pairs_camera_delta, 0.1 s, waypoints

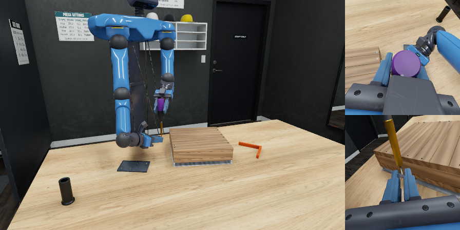R -71 134 1129, 73 6 68, 66 22 -72, 12. L -65 -26 1076, -17 83 -53, -97 -6 22, 41. Base. Camera 1317, -1 -95 -30

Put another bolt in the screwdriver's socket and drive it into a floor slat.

R: position x=-25 y=+14 z=-21 rotation rx=-7.1 ry=-4.1 rz=+2.9 | L: position x=+27 y=-16 z=-9 rotation rx=+0.2 ry=+0.9 rz=+0.0 grip=-10 | base forward=+0 left=+0 turn_left=+0.0
